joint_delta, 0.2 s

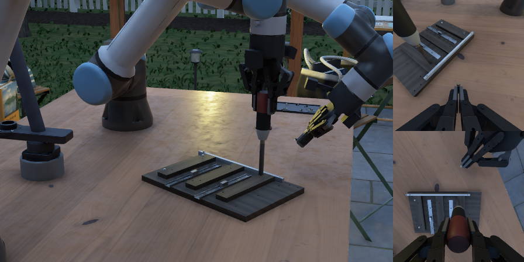R joints 35 24 83 106 90 -25, 511 62 957, -1 0 -100, 87 -50 0, 31. L joints 8 41 71 73 79 12, 600 161 851, -64 -10 -76, -14 99 -1, 2. Camera 687 -1263 1324, -23 92 -31, 97 24 0

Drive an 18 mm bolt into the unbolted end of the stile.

R500501507509499500479 L531564398426461521498
